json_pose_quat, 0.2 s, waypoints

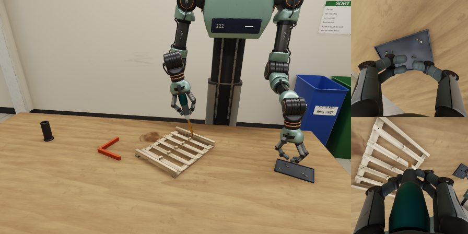R 371 -207 191, 3 26 -96, -8 96 26, 21, tips 0 -20 145, 12 19 146, -12 17 146. L 480 246 44, 13 13 -98, -67 -72 -18, 9, tips 0 14 129, 12 -13 131, -12 -13 130. Base. Camera 1306 -138 605, -90 -11 -43, -13 99 1
{"right": {"position": [0.371, -0.207, 0.191], "rotation": [0.021, -0.038, 0.990, 0.132], "gripper": 0.021, "thumb": [0.000, -0.020, 0.145], "index": [0.012, 0.019, 0.146], "middle": [-0.012, 0.017, 0.146]}, "left": {"position": [0.480, 0.246, 0.044], "rotation": [0.082, -0.928, 0.362, -0.036], "gripper": 0.009, "thumb": [0.000, 0.014, 0.129], "index": [0.012, -0.013, 0.131], "middle": [-0.012, -0.013, 0.130]}, "base": [0.000, 0.000, 0.000]}

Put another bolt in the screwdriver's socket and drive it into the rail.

{"right": {"position": [0.333, -0.239, 0.184], "rotation": [0.013, -0.030, 0.997, 0.074], "gripper": 0.006, "thumb": [0.000, 0.002, 0.136], "index": [0.012, 0.001, 0.138], "middle": [-0.012, 0.001, 0.140]}, "left": {"position": [0.479, 0.248, 0.042], "rotation": [0.089, -0.927, 0.362, -0.033], "gripper": 0.010, "index": [0.012, -0.012, 0.131], "middle": [-0.012, -0.012, 0.130]}}
